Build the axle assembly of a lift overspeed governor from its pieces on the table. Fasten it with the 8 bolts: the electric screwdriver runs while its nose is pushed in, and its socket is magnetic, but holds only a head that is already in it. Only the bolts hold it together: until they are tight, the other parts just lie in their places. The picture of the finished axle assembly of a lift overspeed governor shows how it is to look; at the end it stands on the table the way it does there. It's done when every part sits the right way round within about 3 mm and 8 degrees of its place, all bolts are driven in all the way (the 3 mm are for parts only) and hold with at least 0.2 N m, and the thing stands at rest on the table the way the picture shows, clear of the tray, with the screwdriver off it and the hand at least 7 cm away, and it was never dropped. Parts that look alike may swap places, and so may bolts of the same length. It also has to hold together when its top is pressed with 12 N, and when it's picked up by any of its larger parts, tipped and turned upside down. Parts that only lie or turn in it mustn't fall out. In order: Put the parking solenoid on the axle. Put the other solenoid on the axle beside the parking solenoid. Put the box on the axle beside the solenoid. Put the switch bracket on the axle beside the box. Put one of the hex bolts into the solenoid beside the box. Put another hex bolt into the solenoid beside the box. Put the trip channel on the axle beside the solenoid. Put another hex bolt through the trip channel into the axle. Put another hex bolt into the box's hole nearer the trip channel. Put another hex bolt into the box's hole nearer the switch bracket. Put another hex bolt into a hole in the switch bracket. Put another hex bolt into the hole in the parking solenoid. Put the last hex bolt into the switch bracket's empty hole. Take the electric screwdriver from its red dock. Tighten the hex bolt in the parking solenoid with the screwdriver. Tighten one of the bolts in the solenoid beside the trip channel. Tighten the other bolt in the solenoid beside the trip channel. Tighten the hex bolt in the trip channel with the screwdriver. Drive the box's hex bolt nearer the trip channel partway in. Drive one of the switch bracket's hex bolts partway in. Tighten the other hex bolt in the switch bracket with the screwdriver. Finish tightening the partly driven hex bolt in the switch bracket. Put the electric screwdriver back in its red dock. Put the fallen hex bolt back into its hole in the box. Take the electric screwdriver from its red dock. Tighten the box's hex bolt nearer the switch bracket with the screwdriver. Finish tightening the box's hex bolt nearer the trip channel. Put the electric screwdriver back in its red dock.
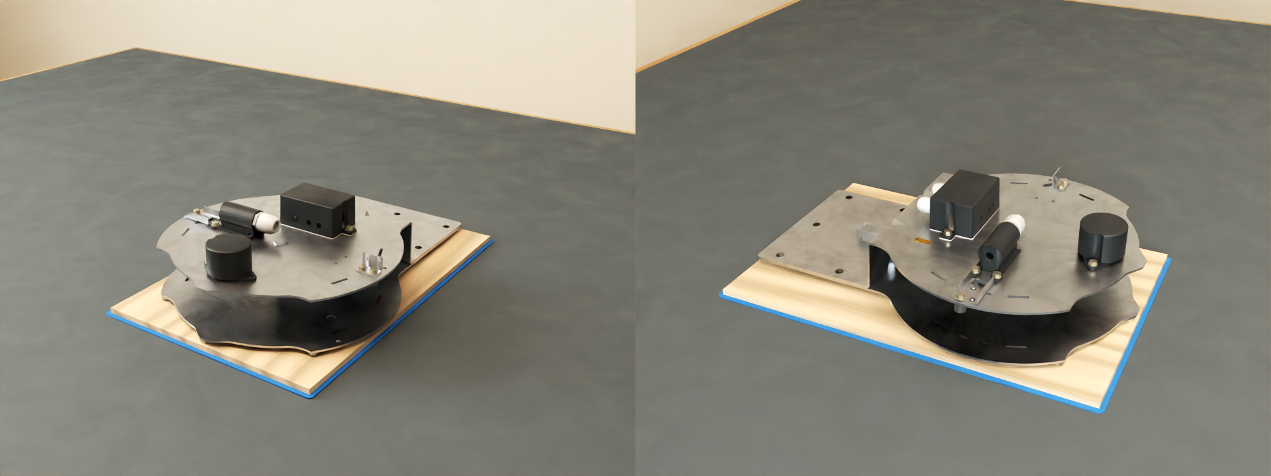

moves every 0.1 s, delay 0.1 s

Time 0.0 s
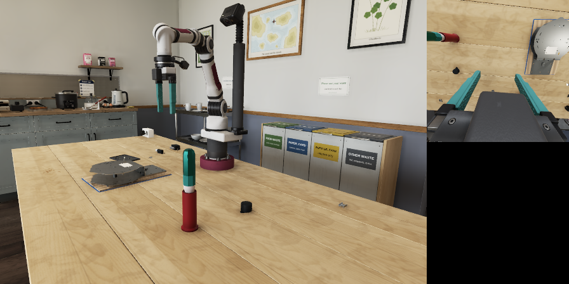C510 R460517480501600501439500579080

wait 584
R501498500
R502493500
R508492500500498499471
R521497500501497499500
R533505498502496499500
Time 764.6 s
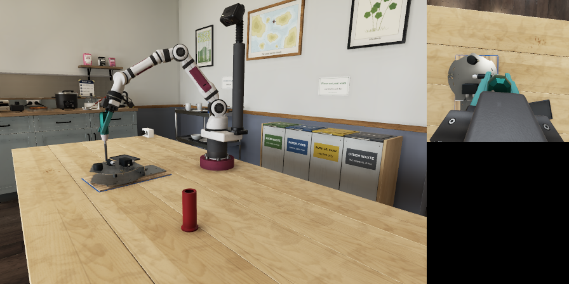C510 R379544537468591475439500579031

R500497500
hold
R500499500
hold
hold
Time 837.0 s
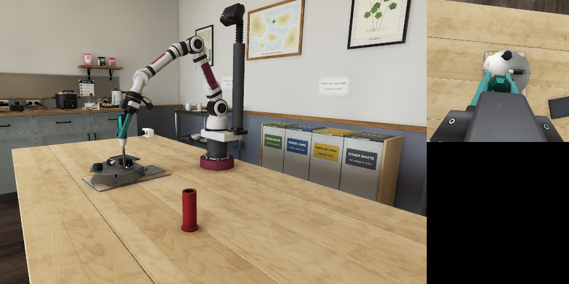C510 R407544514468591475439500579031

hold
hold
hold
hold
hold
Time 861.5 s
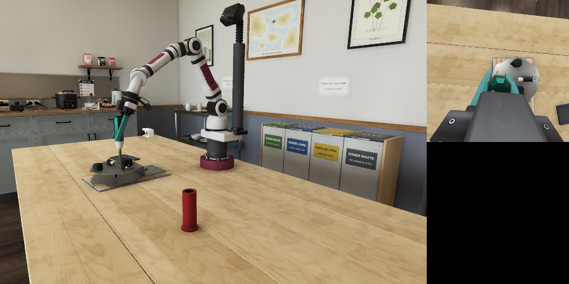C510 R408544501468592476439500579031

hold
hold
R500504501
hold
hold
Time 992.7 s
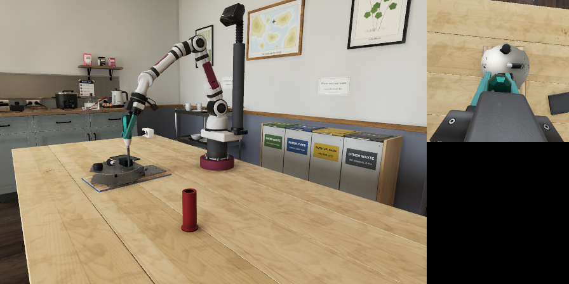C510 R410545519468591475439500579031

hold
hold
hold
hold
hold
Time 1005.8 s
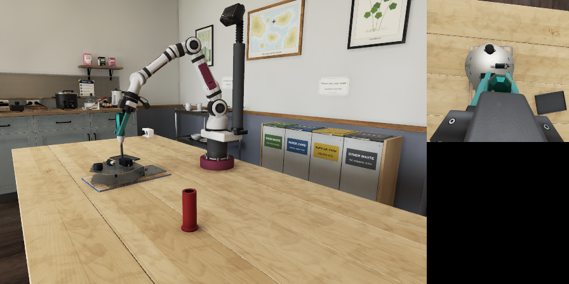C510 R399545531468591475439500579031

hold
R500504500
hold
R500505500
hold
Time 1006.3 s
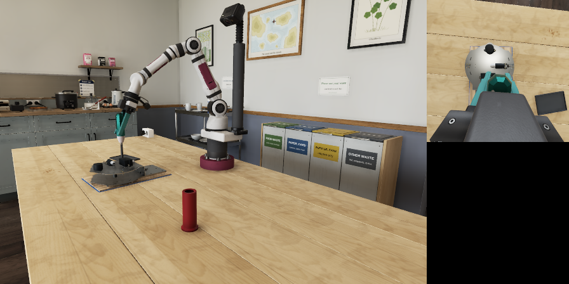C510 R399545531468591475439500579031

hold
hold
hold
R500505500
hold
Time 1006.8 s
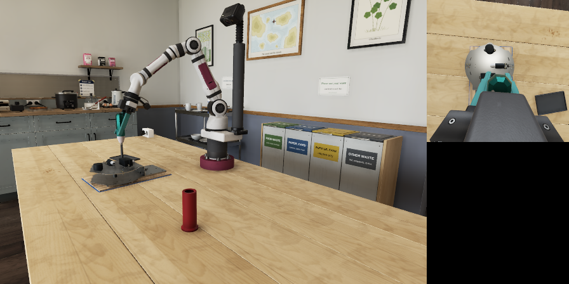C510 R399545531468591475439500579031

hold
hold
hold
hold
R499503500
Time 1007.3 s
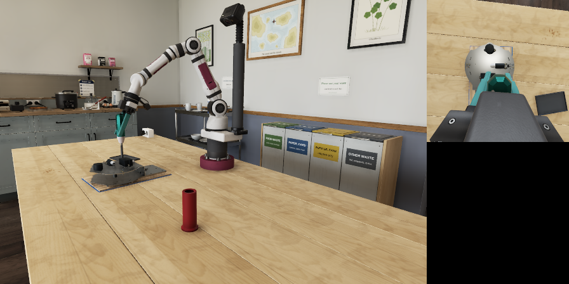C510 R399545531468591475439500579032

hold
hold
hold
hold
hold
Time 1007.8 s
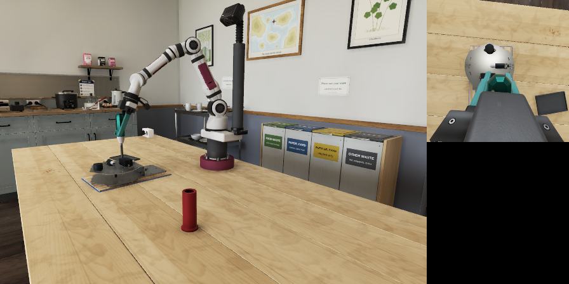C510 R399545531468591475439500579032

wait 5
R500501500
R500499500
R500498500
R500498500
R500498500
R500497500
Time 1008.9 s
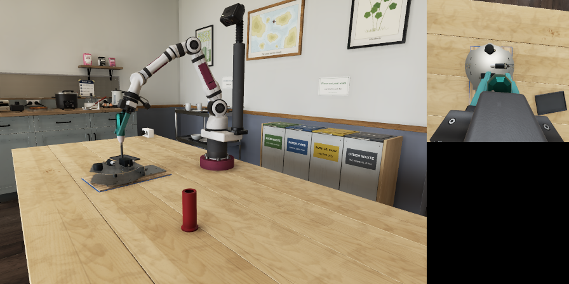C510 R399545531468591475439500579032

hold
R500497501
hold
hold
hold
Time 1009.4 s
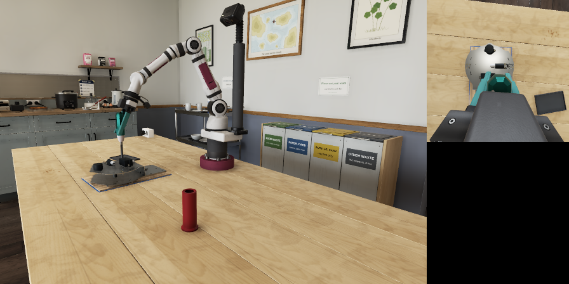C510 R399544532468591475439500579032

hold
hold
hold
hold
hold
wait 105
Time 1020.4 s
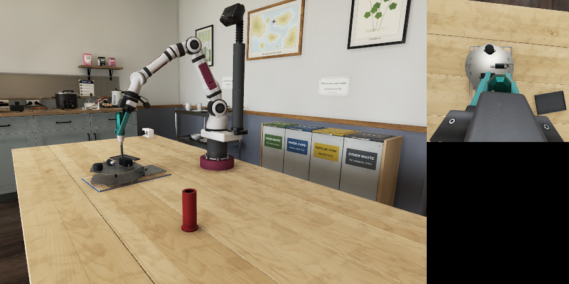C510 R399544532468591475439500579032

hold
hold
hold
hold
hold
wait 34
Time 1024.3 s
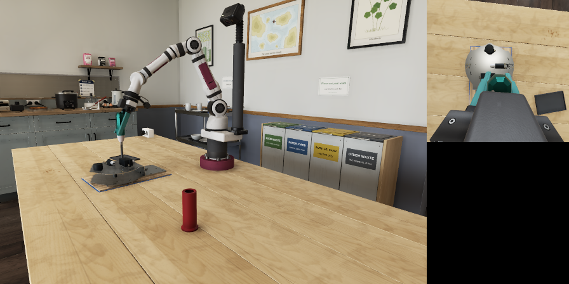C510 R399544532468591475439500579032

hold
hold
hold
hold
hold
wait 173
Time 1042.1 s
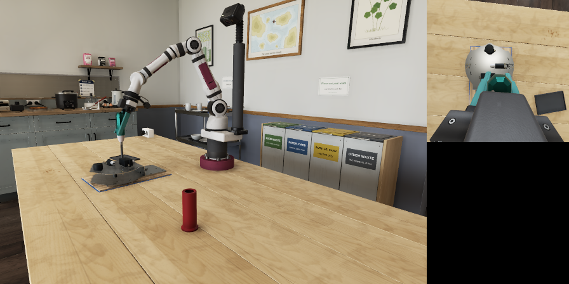C510 R399544532468591475439500579032

hold
hold
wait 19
R500498500
R500494500
R500489500
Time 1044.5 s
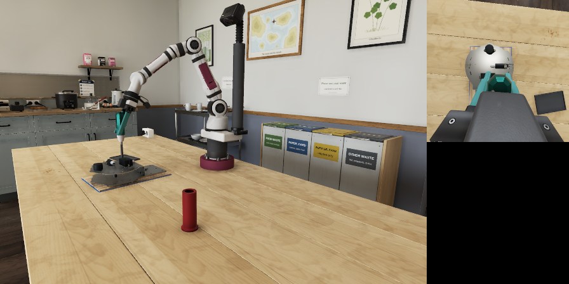C510 R399544532468591475439500579032

R500483500
R500479499500499500500
R507478490500496500500
R515480479500492500500
R523484470500490500500
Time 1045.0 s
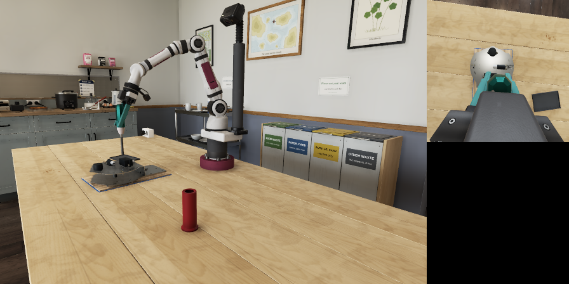C510 R401534529469591474436500577032

R528488464500490500500
R532490460500490500500
R533491457499490500500
R533494457499491499500
R532495457499491499500
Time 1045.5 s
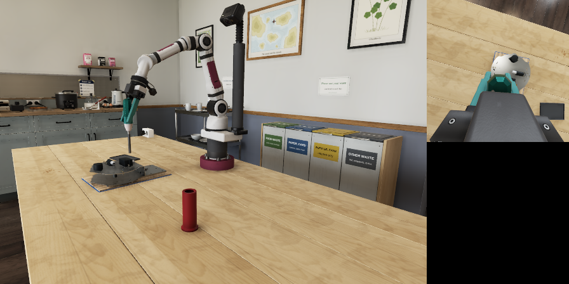C510 R417529509473591470424499564032

R531495457499491499500
R531495457499492499500
R532495457499492500500
R532495456499492500500
R532496457499492499500
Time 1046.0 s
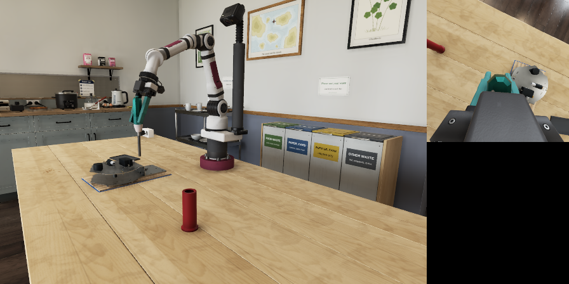C510 R433526487477591466415498553032

R531497457499492499500
R531497457499492499500
R532498456499492499500
R533498456499492500500
R533498457499492500500
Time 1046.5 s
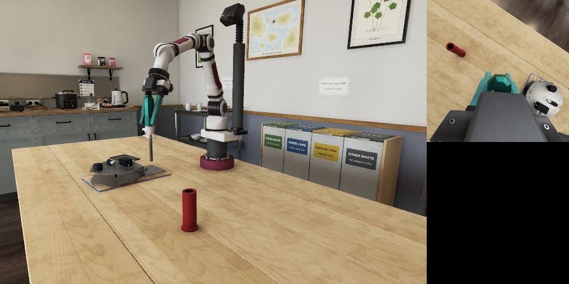C510 R449525464483592464409499541032

R532498457498492500500
R531498457498492499500
R531498456499491499500
R533499455499491500500
R533500456499491500500
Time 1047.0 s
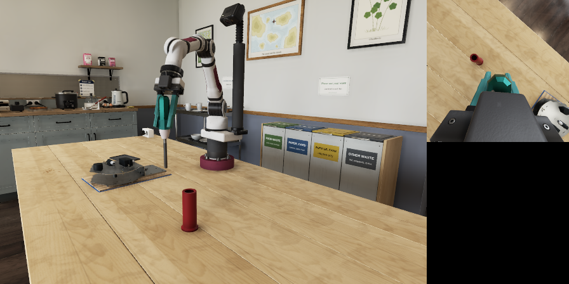C510 R466524442489592462404499527032

R532501457498490500500
R531503460498490499500
R529504464499490500500
R522508473499491500500
R514511483499492500500
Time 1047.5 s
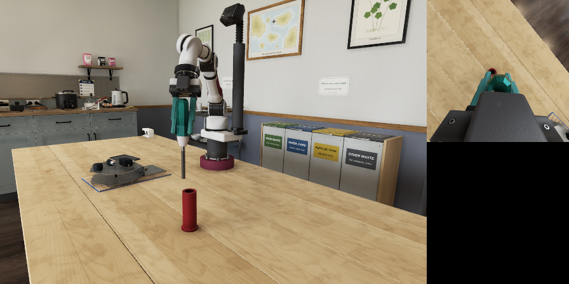C510 R482526422495592460400499510032

R507510491
R503508496
hold
hold
R500499500
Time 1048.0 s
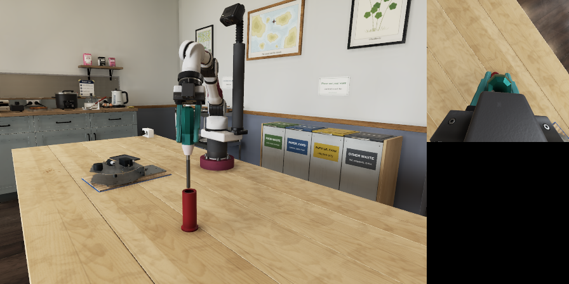C510 R485530419497591459400499505032

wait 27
R501503500
R501509500
R501517499
R500525499
R500531499
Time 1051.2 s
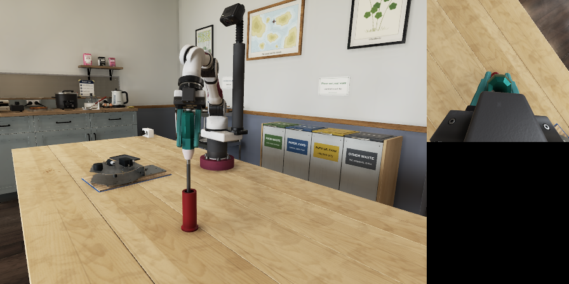C510 R485534418497591459400499505032

R501533500
R502533501
R502531501
R501525501
R501518501
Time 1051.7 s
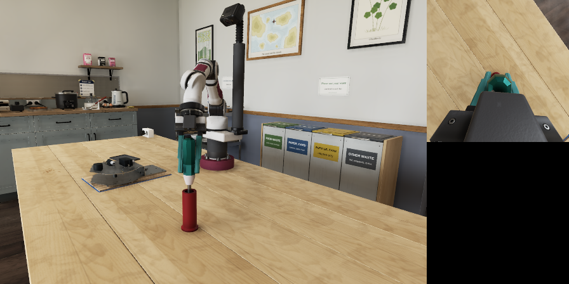C510 R485552418497591459400499505032

R501510501
R500506500
R500503500
R501501500
R501501500499500499500
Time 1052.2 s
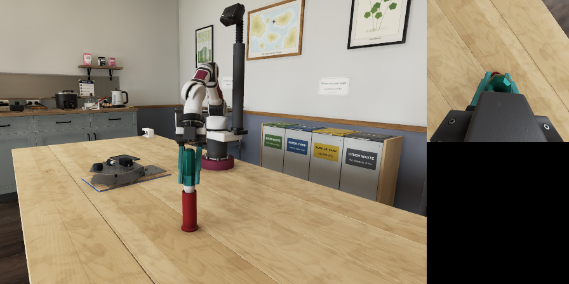C510 R485558418497591460400499505032

hold
hold
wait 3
R501501499500500499518
hold
hold
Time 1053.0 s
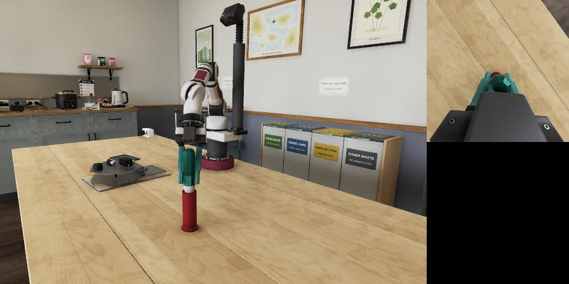C510 R485558418497591459400499505032

R501501500500500500500
hold
hold
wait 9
R500496500
R500490500
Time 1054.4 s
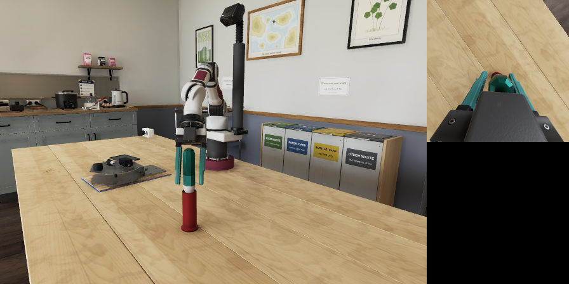C510 R486558418498591459400500505050

R499478501
R499467501
R499458500
R499454500
R500461500
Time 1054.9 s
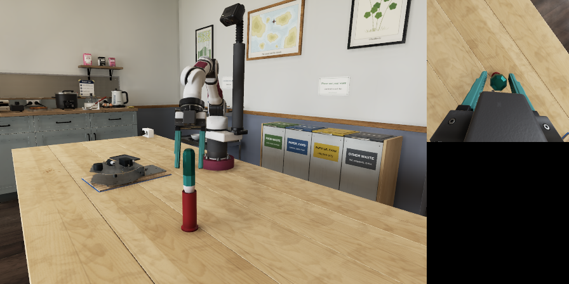C510 R485545418498591459400500505050

R500471500
R500482500
R500490500
R500495500
hold
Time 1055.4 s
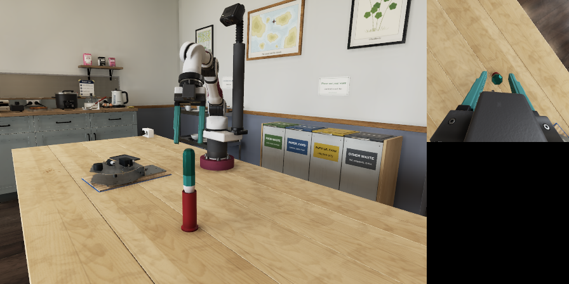C510 R485531419498591459400500505050

R500500500
hold
hold
hold
hold
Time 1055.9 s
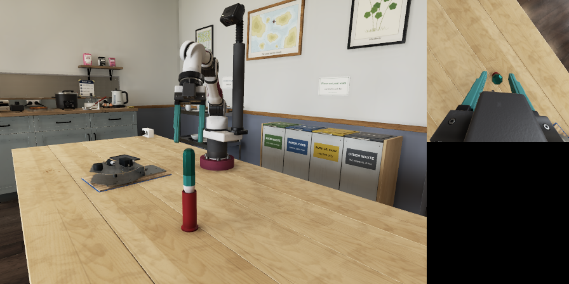C510 R485530419498591459400500505050

hold
hold
hold
hold
hold
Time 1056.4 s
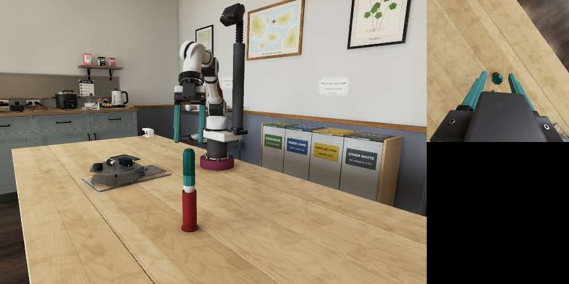C510 R485530419498591459400500505050

done
